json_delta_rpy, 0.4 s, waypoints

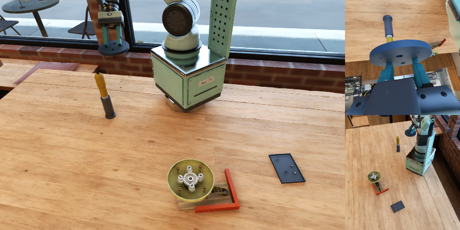R 229 -194 280, 35 62 -70, -87 49 0, 44. Camera 496 680 667, -39 -63 -67, -83 55 -4

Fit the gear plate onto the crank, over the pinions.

{"arm": {"position": {"x": 52.0, "y": 144.9, "z": -18.0}, "rotation": {"roll": 0.3, "pitch": -0.3, "yaw": 28.9}, "grip": 0.36}}
